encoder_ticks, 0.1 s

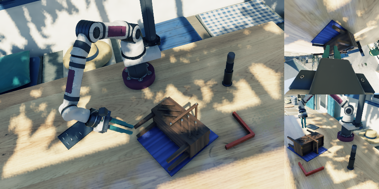R joints 39 48 86 14 93 33, 392 -113 128, 13 74 -66, -87 40 28, 13. Camera 971 -83 947, -67 5 -74, 24 96 -14
2492,2600,3032,2208,3103,2428,13

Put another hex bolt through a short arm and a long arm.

2535,2577,3043,2149,3043,2517,13
